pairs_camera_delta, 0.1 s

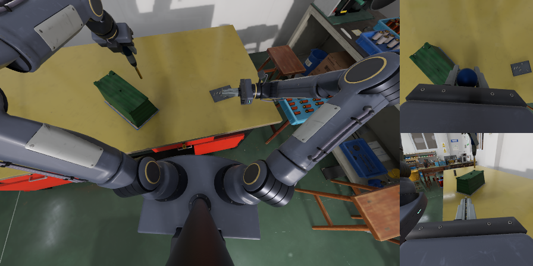R 114 -187 624, -99 2 16, 5 -92 39, 2. L -284 -328 532, -3 -10 99, 100 -5 2, 35. Base. Camera 1470, 0 -39 -92

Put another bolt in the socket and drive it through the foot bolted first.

R: position x=+0 y=+0 z=+0 grip=-2 | L: position x=+51 y=+10 z=-10 rotation rx=-0.1 ry=+0.4 rz=+0.9 grip=-35 | base forward=+0 left=+0 turn_left=+0.0
